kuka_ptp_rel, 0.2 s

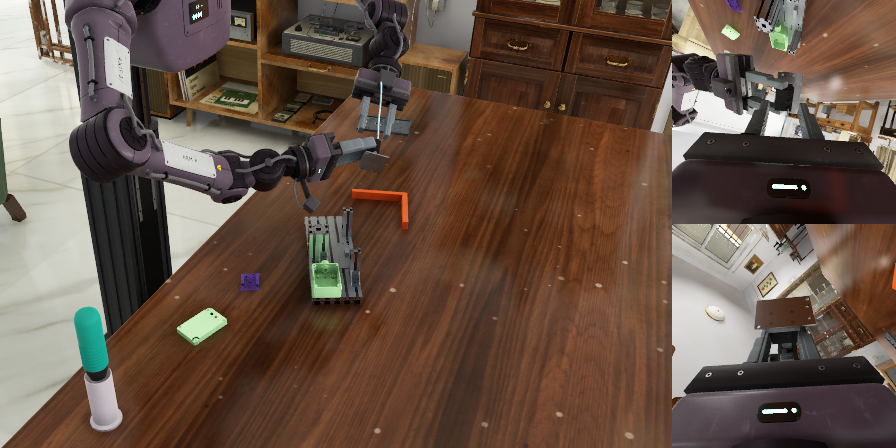R joints 43 48 -103 108 47 1 -7, 479 -6 245, 72 70 6, -37 45 -81, 35. L joints 63 58 -80 110 -33 14 74, 481 38 268, 16 -83 -53, 91 33 -24, 41. Torso joints 807. Base. Camera 844 -1202 873, -28 79 -54, 93 36 4

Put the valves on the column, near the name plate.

R: GRIP(0.3)
L: PTP_REL {A1 -0.73, A2 -2.99, A3 -0.54, A4 -1.91, A5 0.56, A6 -1.25, A7 -0.65}
